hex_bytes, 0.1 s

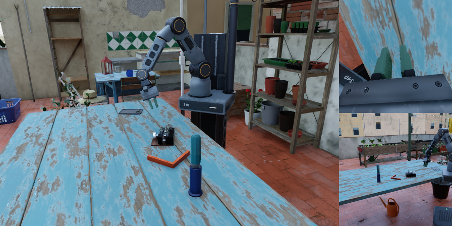R -98 405 1312, 32 89 -32, -94 26 -21, 19. Base. Camera 1277, -1 32 95, 100 3 0

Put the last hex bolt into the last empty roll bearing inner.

77C8397C17B88AE87FC52800800800
